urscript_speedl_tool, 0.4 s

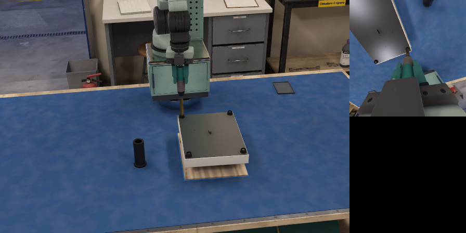R 1 768 1525, 1 100 0, -99 1 12, 30. Camera 1024, -1 52 85, 100 3 0

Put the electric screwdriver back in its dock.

speedl(in_tool([0.130, 0.052, -0.085, 0.00, 0.00, 0.09]), a=5)
rq_move(202)
